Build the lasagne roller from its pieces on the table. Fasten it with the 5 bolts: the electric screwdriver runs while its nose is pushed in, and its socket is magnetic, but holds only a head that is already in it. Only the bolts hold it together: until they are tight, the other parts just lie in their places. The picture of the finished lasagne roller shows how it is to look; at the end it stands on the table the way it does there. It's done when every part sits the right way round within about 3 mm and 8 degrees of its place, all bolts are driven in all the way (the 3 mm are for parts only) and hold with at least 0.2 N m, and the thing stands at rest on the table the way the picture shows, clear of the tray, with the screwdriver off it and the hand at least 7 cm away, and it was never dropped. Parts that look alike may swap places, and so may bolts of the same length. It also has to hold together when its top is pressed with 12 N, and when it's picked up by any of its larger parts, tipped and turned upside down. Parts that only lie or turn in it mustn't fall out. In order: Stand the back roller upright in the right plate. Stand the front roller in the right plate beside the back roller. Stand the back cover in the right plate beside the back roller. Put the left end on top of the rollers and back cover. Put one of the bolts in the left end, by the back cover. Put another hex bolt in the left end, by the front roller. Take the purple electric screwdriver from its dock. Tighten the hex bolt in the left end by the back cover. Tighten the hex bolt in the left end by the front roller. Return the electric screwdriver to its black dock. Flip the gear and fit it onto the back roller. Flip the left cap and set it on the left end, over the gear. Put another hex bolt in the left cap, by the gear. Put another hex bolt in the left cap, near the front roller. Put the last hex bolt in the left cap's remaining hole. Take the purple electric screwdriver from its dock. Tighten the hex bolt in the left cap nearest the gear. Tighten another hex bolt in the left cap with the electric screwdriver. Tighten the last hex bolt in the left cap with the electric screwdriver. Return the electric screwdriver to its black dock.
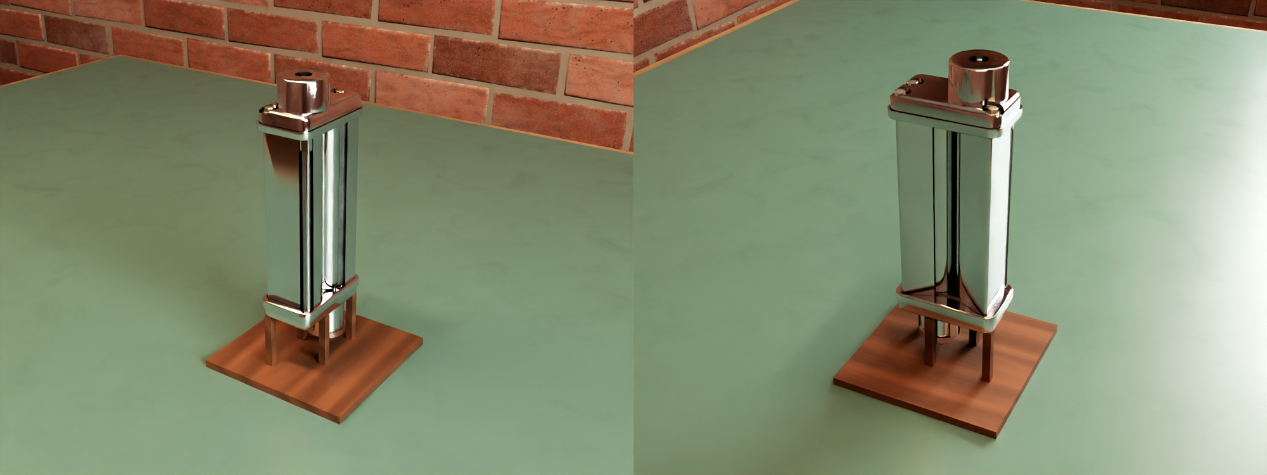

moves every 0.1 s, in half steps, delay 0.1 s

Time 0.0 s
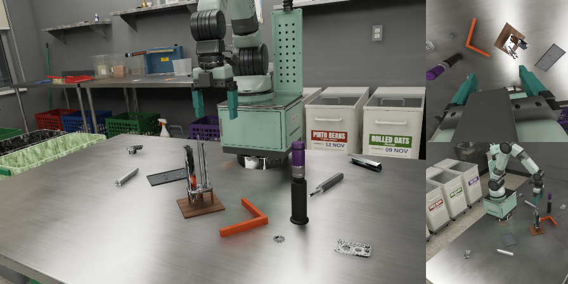C517 R498551475500600500414500551094e519438533

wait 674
R499502502500500500493
R491506509
R479512522500498500478
R466520537
R453526551503496499477
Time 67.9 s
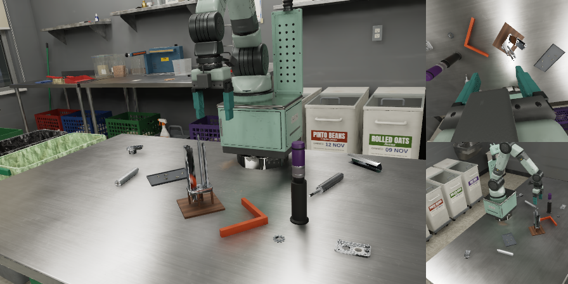C517 R496553478500600500414500550073e519438533

R444532563503496499500
R437538568503496499473
R433540571503496499500
R432542575503494499500
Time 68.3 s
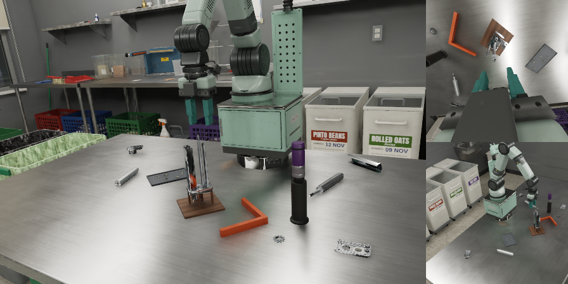C517 R485559490501600501412500548036e513439534

R432540575503494499500
R433538571502494501500
R433540573502496501500
R435542572503496499500
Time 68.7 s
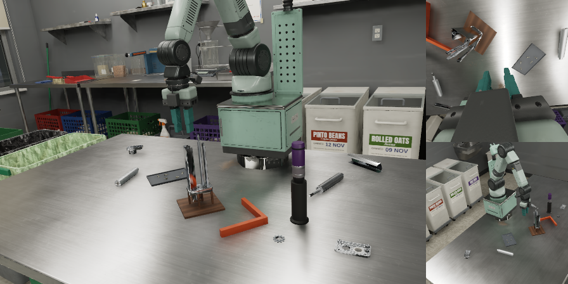C517 R471568505502600503410500545031e503442535

R437540568503494499500
R433542571504494500500
R433542573
R435540572502496501500
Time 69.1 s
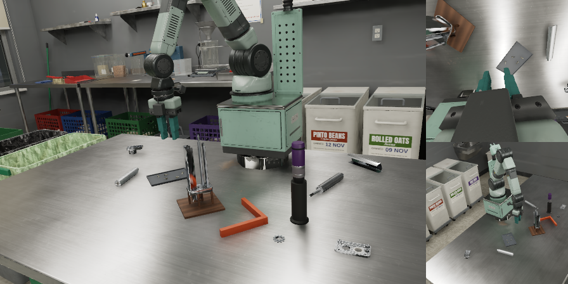C517 R457576520502600505409500541031e490447537

R434540576502494501500
R432540575503494499500
R433540573503496499500
R433540573503496499500
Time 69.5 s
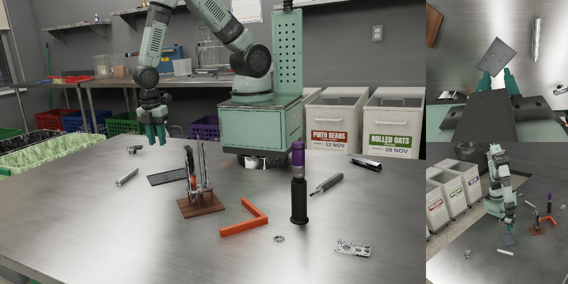C517 R444585536503600507407500538031e477453543

R433542573503494499500
R433544571504494502500
R436544570504496502500
R441540564502496501500
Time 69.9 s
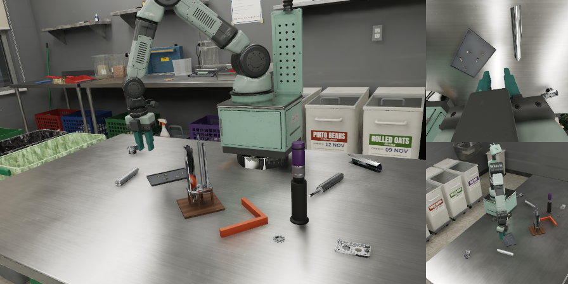C517 R430594551503600508406500534031e464463551

R452538549500496500500
R464542537502498501500
R478546519502498501500
R489544506
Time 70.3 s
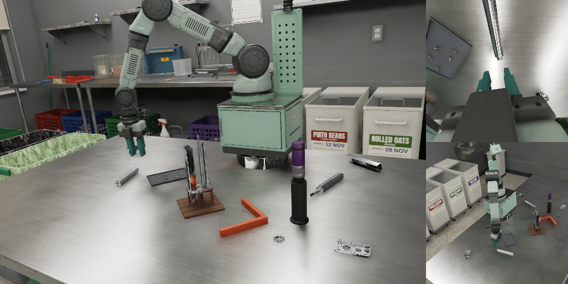C517 R419602562503599510405500532031e456472558

R496534500
R499524497
R499512497
hold
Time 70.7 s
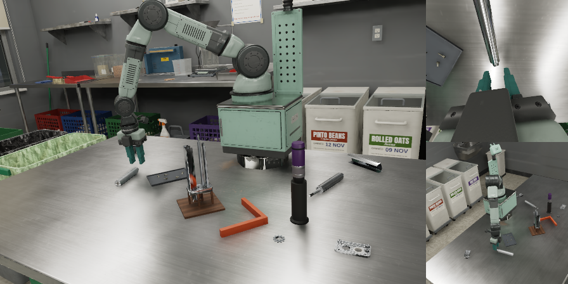C517 R418610562503599510405500531031e452478557

hold
hold
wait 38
R500506500
R500514500
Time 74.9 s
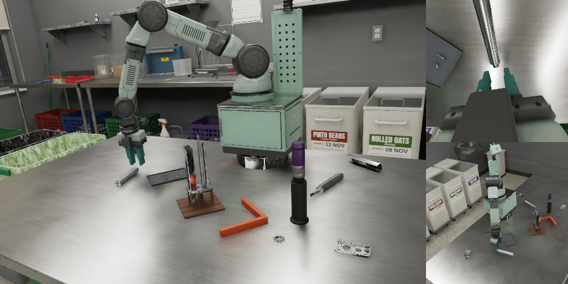C517 R418610562503599510405500532031e452479557

R501518498
R500518496
R500518496
R499514497
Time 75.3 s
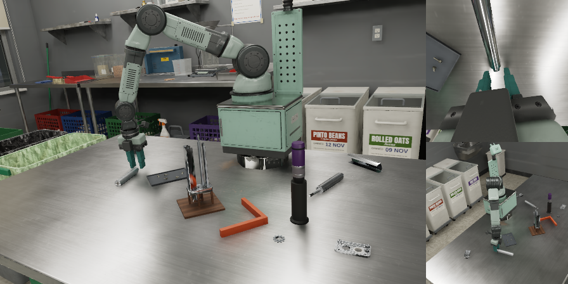C517 R418614562503599510405500532031e451481557

R499510497
hold
hold
R500500500500500500496
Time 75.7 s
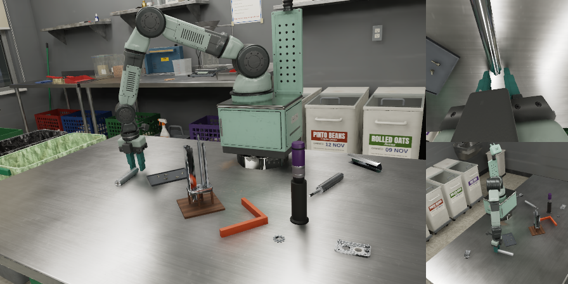C517 R418616561503599510405500532031e450483556

hold
hold
R500500500500500500496
hold
R500500500500500500496
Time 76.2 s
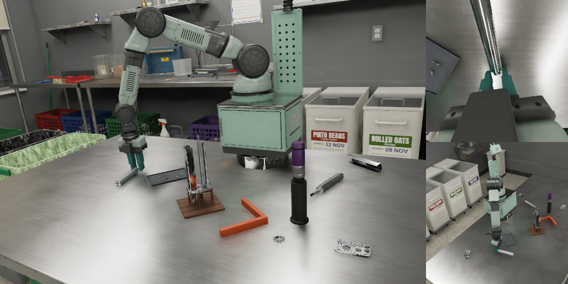C517 R418616561503599510405500532024e450483556

hold
R500500500500500500496
hold
R500500500500500500496
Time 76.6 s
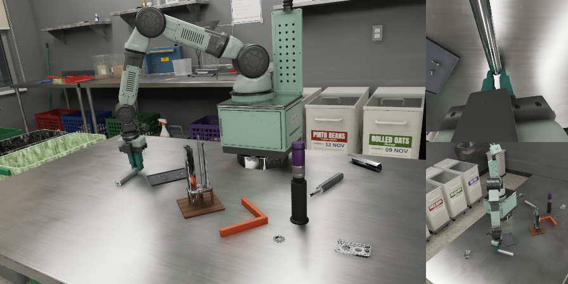C517 R418616561503599510405500532016e450483556

hold
R500500500500500500496
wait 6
R500498500
R499490497503500499500
R498478495
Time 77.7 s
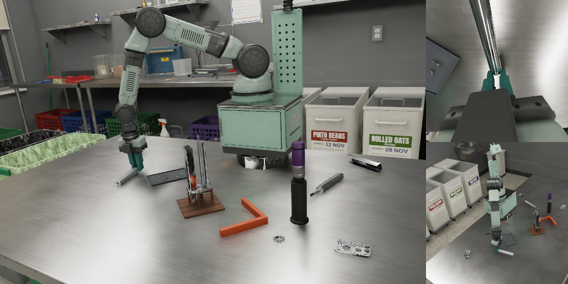C517 R418616561503599510405500532015e450483556

R497462492505500498500
R497448488508500497500
R494440480508500497500
R490440474508500497500
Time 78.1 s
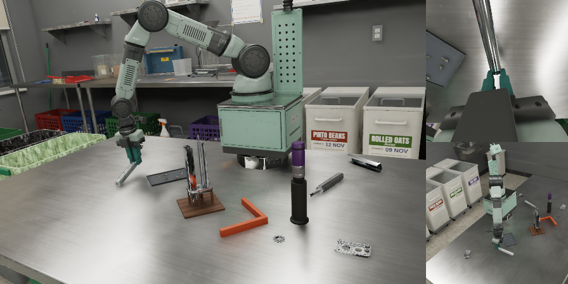C517 R417607559505599515405500532015e453479552

R488442468508500497505
R488446464510500498500
R486450459510500498500
R485456454508500497500
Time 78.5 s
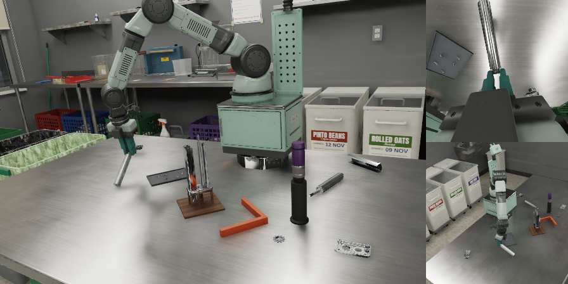C517 R415596552507597522405500531015e458473545

R482460452508500497500
R481464450510500498500
R482472448510500498500
R481476445508500497500
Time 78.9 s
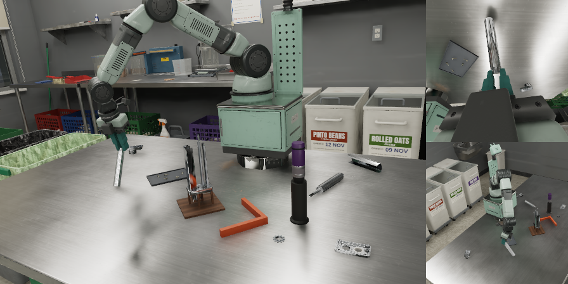C517 R411588542509595528405500531015e461472538

R483476455506500496500
R487474466
R492468474502500501500
R494466480
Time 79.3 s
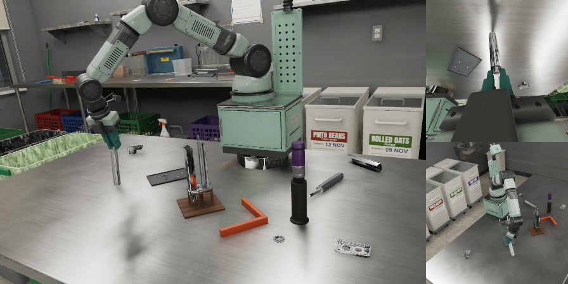C517 R408583534511594532405500532015e461475532

R496470485
R498478490
R501488494
hold
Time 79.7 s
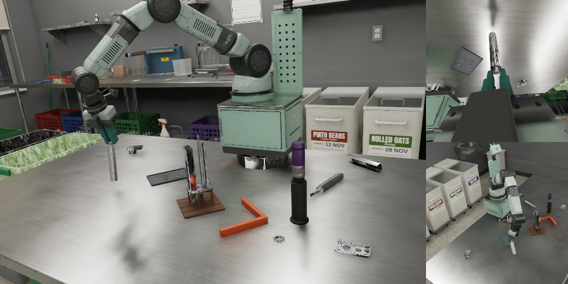C517 R407577531510594533405500531015e463473531

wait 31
R501498498500500500490
R510492493500502500500
R521484487501504498500
R535474481501508498500
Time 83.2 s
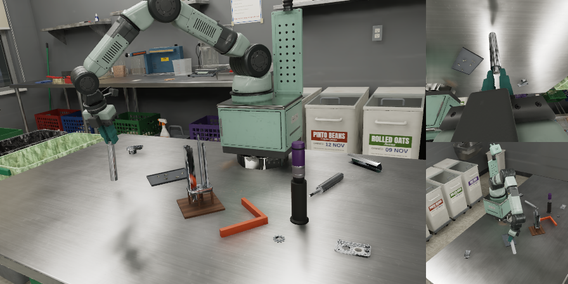C517 R408577530511594533405500532015e464473531

R547468473501510498500
R561458466503514499500
R573450460503516499500
R577446455503516497500
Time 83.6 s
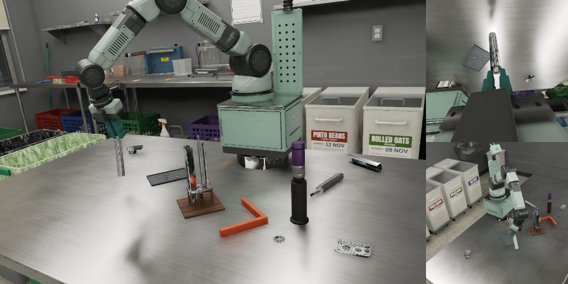C517 R418571525514593533408500539015e470467529

R582444449503518497500
R583442447503518497500
R582440449503518497500
R580442453502518496500
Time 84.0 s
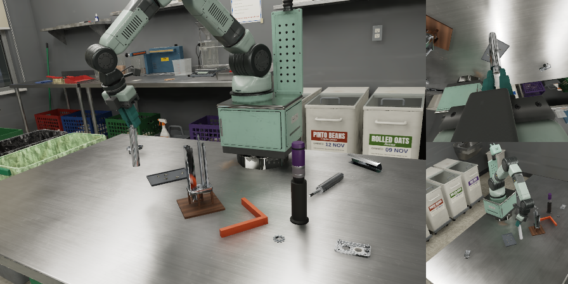C517 R435560515519592533413500550015e481458527

R584440450502518496500
R584440448503518497500
R583440447503518497500
R580442448503518499500
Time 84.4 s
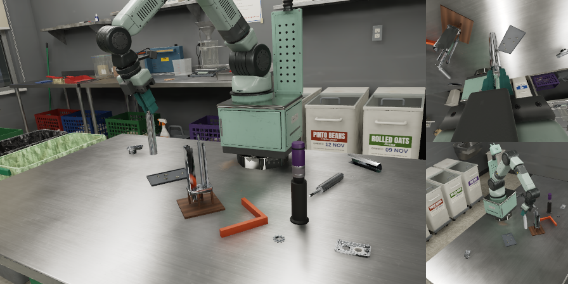C517 R452548505526591532420501561015e492450527

R581442446503518499500
R579444450503518497500
R572446456502516496500
R565452461501514498500
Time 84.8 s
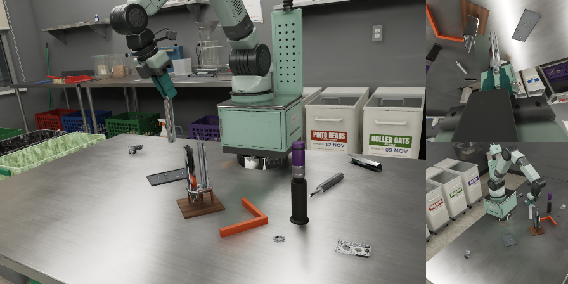C517 R469536494531590531429500570015e501446527

R559458465503514499500
R551466470503512499500
R539476476501508498500
R530484481501506498500
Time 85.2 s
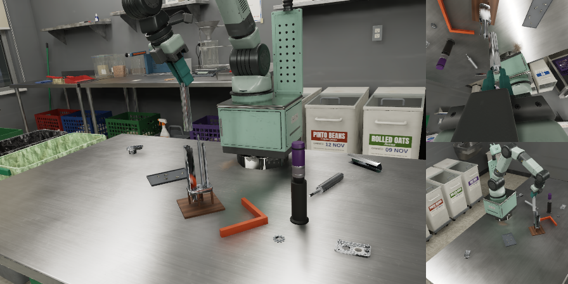C517 R481527486535589529436500577015e507443528

R522492486501506498500
R512506492
R503518497
R500518500
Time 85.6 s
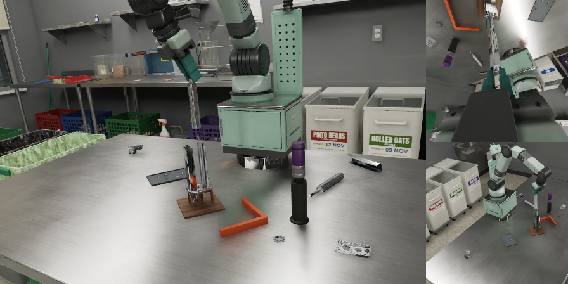C517 R486526483537589528439500579015e509443528

R500512500
R500506500
hold
hold
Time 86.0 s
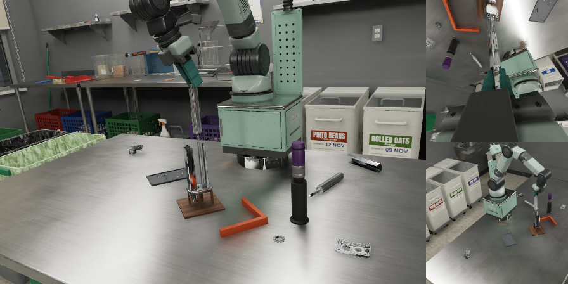C517 R486529483537589528439500579015e508443527

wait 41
R501502498
R501506498
R501510498
R500506500500504500500
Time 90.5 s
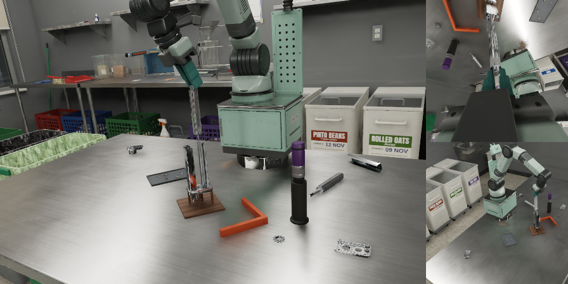C517 R486530483537589528439500579015e508444527

R500502500500510500500
R500500500500514500500
R501500498500516500500
R501500498502518501500
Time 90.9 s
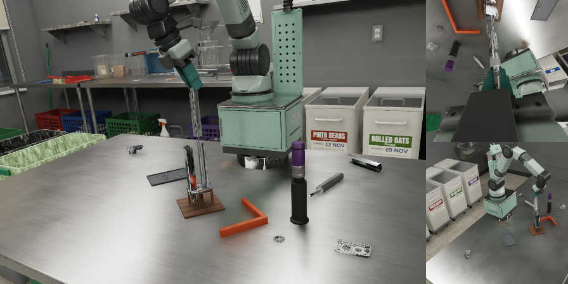C517 R486531483538589526444500583015e508444527

R501500498500516500500
R503500499500512500500
R503502499500506500500
R502504501
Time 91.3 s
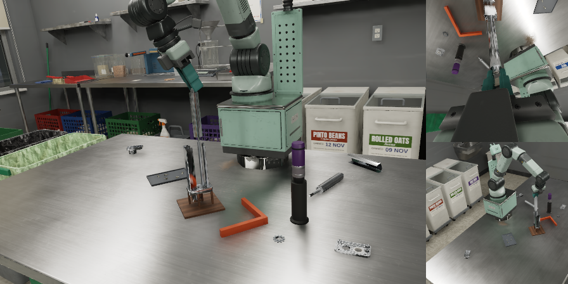C517 R487532483541589522454500589015e508443528

R499504502
R497504501
R498508499
R501510498
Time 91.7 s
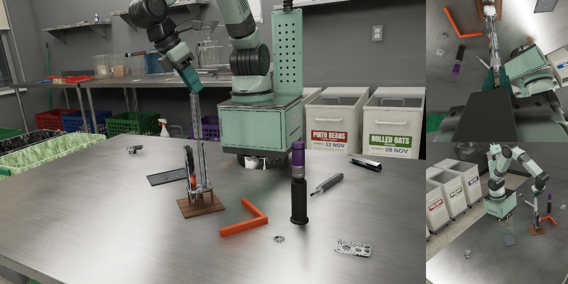C517 R487533483541589521454500589015e508443527

R499510497
R499506497500508500500
R499504497500520500500
R501500498500528500500
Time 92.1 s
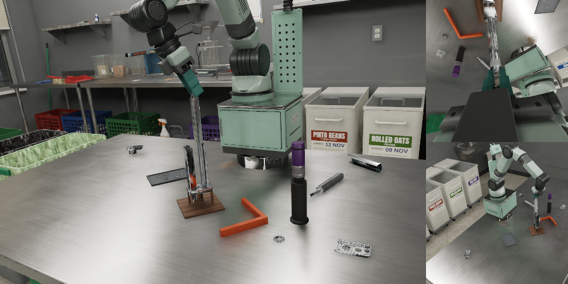C517 R487535483541589521456500590015e507444526

R499500497500530500500
R500498496500532500500
R502498496500532500500
R502500496500530500500
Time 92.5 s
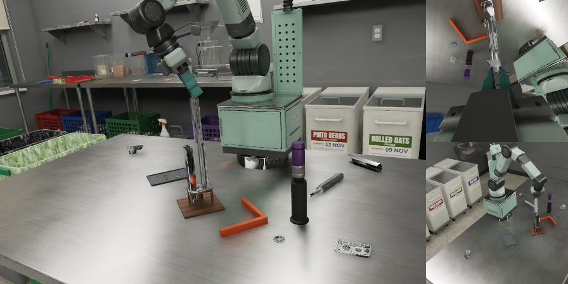C517 R487536482545589511476500597015e507443528

R501500498500530500500
R498500499500530500500
R498500499500532500500
R497500497502532501500
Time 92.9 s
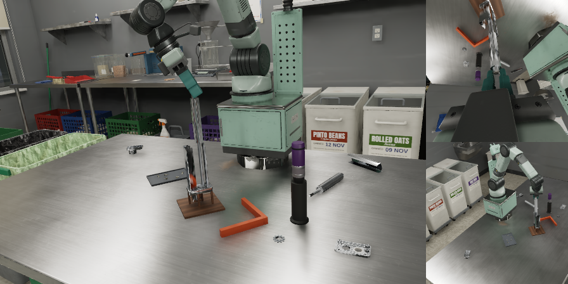C517 R487536481546589501498500600015e508442531

R500500496502530501500
R500500496500530500500
R501500498500532500500
R501500498500532500500
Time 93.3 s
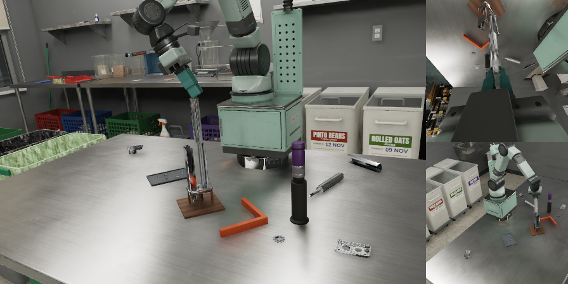C517 R487536480545589491520500598015e510440534

R498500499500530500500
R498500499500528500500
R498502499500524500500
R499502497500522500500
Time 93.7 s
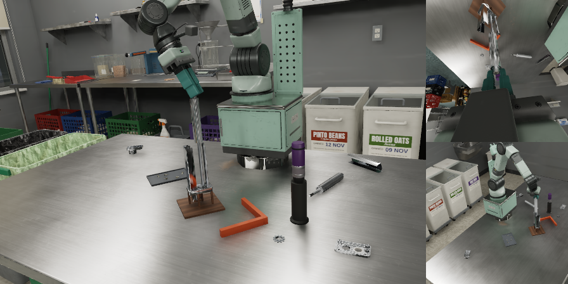C517 R487536480542589481542500591015e512438537

R499500497501522498500
R498500499500520500500
R498500499500520500500
R499502497500520500500
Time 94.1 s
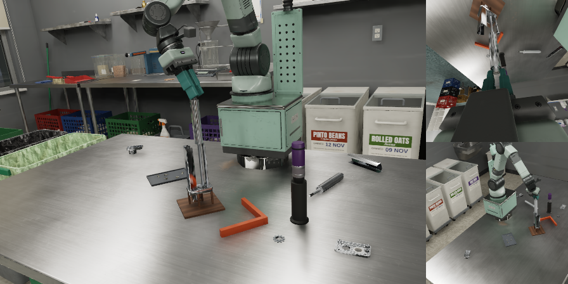C517 R486537480539589474555500583015e513437539

R499504497500516500500
R500504500500510500500
hold
hold
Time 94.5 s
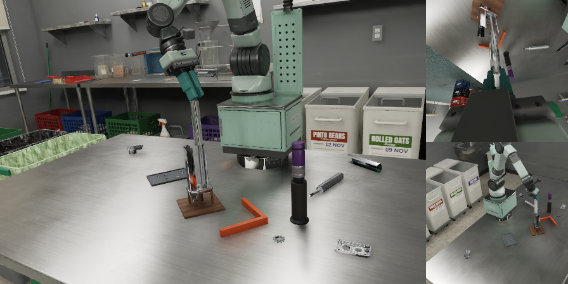C517 R486538479535589470565500576015e514437541

hold
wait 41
R500508500501496498500
R502524501501492498500
R502540501501486498500
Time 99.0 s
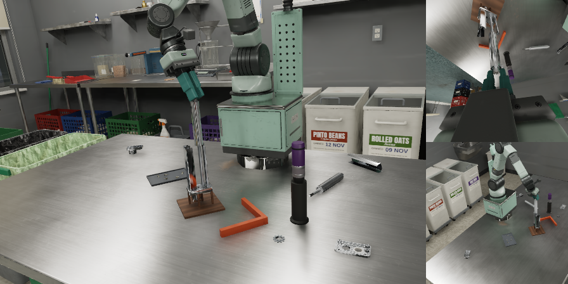C517 R486539479536589470564500577015e514437540

R502548501500482500500
R501550503500480500500
R501554503500480500500
R501554503501486498500
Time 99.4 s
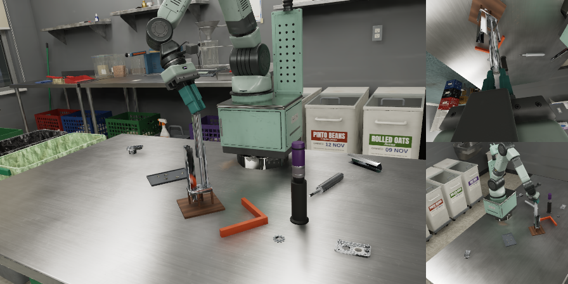C517 R487548480539589475554500584015e509440534

R502552501501492498500
R500544500
R500534500
R500526500500500500500
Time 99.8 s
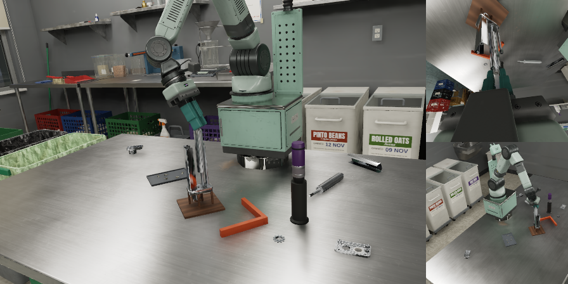C517 R487559480541588478548500588015e503445527

R500520500e498510484
R500512500
hold
hold
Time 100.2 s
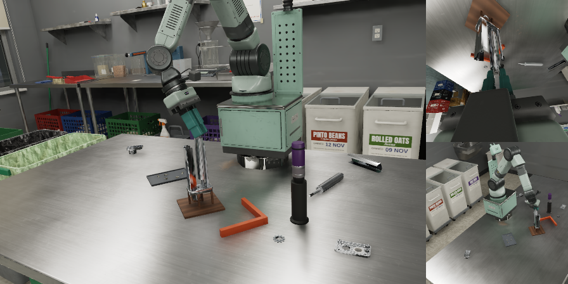C517 R487564480541588478548500588015e502447524

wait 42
R500502500
R500504500
R500506500
R500506500499500497500
